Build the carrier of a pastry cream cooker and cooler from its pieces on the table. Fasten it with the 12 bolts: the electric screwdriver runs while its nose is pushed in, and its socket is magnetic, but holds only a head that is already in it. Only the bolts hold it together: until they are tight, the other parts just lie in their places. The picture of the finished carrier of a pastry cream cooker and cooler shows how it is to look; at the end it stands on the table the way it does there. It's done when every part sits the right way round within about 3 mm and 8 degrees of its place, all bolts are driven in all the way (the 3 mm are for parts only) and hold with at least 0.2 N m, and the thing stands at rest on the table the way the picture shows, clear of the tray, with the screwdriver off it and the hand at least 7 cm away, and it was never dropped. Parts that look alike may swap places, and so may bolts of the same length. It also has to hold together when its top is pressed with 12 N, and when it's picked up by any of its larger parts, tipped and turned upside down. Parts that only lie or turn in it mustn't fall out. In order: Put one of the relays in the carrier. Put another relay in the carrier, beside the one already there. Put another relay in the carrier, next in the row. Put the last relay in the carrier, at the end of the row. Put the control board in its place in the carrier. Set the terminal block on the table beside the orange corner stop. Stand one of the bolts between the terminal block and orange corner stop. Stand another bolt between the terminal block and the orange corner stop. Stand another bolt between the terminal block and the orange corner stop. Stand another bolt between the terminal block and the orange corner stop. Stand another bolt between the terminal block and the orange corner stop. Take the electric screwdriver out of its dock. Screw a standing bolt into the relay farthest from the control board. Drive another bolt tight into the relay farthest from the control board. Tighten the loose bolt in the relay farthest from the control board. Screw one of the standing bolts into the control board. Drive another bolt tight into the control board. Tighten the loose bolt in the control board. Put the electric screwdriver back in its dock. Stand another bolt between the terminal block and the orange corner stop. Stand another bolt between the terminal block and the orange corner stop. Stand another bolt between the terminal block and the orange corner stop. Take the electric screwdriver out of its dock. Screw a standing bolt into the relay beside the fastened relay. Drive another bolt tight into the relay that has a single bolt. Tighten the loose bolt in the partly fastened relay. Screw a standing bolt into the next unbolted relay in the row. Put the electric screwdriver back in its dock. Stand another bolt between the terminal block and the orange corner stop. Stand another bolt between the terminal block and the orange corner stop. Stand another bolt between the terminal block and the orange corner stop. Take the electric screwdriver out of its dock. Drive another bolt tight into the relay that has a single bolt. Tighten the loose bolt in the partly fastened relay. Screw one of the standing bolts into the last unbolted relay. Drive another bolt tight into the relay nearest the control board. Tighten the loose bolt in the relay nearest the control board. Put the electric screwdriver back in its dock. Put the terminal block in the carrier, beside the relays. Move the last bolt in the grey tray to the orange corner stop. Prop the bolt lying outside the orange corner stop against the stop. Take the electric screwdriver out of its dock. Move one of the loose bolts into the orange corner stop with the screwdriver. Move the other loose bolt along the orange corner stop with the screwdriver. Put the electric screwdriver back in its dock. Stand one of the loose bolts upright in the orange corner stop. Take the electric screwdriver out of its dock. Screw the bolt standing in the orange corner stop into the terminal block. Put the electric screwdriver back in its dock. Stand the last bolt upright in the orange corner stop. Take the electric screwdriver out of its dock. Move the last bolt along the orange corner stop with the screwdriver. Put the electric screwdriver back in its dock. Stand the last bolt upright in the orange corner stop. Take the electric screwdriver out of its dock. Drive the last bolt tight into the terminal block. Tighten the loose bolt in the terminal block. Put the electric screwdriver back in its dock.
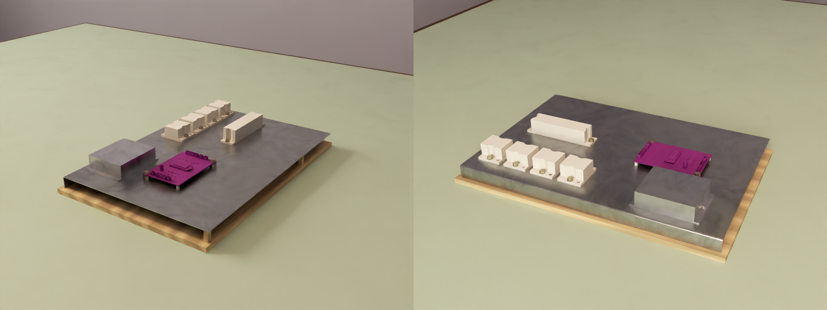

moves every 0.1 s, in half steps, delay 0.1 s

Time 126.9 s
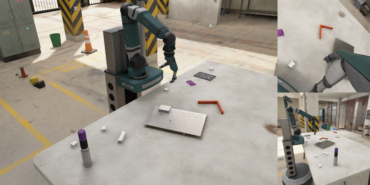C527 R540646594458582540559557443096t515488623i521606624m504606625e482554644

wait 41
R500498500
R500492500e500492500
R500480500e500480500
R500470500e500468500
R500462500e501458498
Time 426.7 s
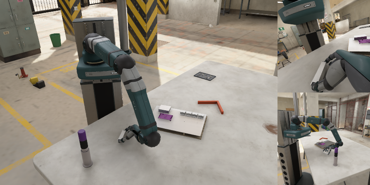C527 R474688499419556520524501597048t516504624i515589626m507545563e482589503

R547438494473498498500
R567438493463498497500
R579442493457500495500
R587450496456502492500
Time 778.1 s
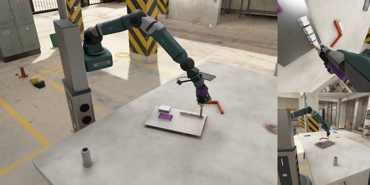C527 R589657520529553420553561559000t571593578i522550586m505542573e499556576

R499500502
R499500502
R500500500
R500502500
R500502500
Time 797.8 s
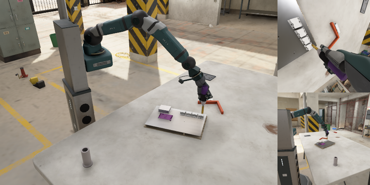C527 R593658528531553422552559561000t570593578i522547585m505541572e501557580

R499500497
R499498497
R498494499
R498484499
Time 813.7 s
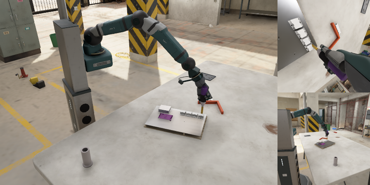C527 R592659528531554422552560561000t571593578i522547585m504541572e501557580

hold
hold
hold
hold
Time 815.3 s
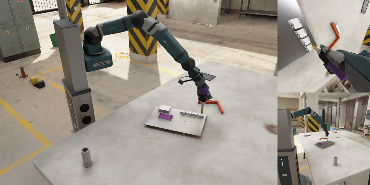C527 R593660528532553422552559561000t571593578i522547585m504541572e501557580

hold
hold
R497506498
R499498502
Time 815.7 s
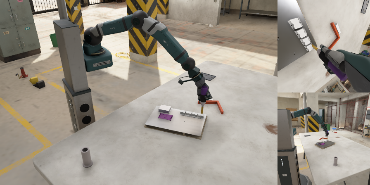C527 R593660528532553422552559561000t571593578i522547585m504541572e501557580

R500490504
R499486502
R501476503
R501468506
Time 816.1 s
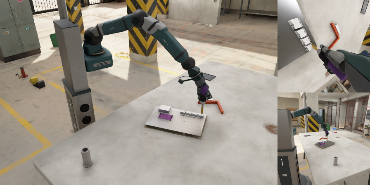C527 R593658528532553421552560561000t571593578i522547585m505541573e501556580

R499474506
R500480504
R501484503
hold
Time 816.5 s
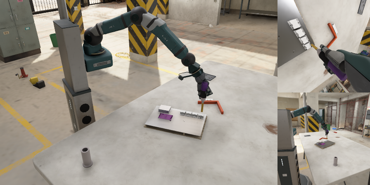C527 R593653529532553422552559561000t571593578i522547585m505541572e499552581

R501496503
hold
hold
hold
hold
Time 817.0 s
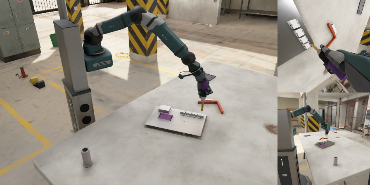C527 R593652529532553422552559561000t571593578i522547585m505541572e499552581

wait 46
R508498517500496500500
R521498542500492500500
R537498565502490501500
R547498583502486501500
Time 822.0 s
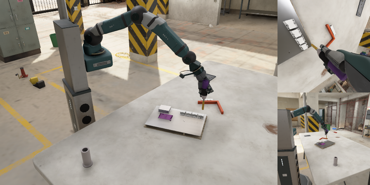C527 R597651536536553423549559564000t571593578i522547585m505541572e501552584

R549502592500484500500
R550502597501484498500
R549500599503486499500
R549500599503484499500
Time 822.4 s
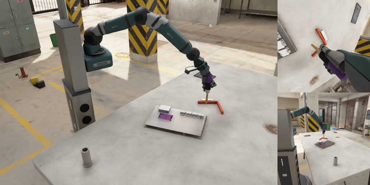C527 R608652556544553428542559569000t571593578i522547585m505541572e505556593

R545500594502486501500
R540500586502486501500
R530506566500490500500
R520516540501494498500
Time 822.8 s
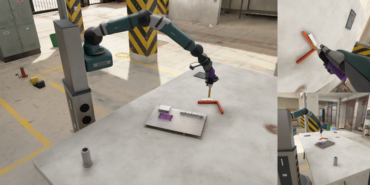C527 R617653573551553433535559573000t571593578i522547585m505541572e508561600

R510516522
hold
hold
hold
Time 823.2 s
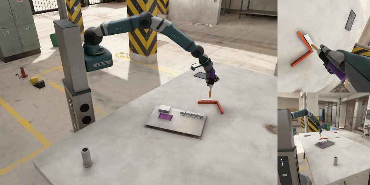C527 R618655576552553433534559573000t571593578i522547585m505541572e509563601

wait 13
R500500500
R501504498
R502506497
R502508497
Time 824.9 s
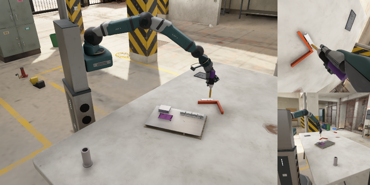C527 R619656575552553433535559573000t571593578i522547585m505541572e509564601

R502508497
R501510498
R500508500
R500504500
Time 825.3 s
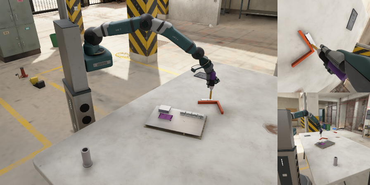C527 R619658574552553433535559573000t571593578i522547585m505541572e510566600

R501502503502500501500
R501502503
R501502503
R499502502
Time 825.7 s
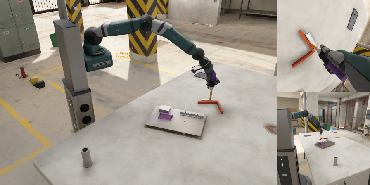C527 R619659574551553433535559573000t571593578i522547585m505541572e510567600

hold
hold
hold
hold
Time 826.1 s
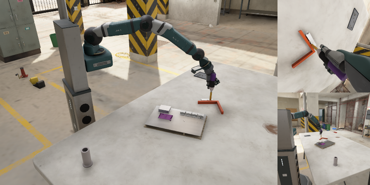C527 R619660574551553433535559573000t571593578i522547585m505541572e510567600

hold
hold
hold
hold
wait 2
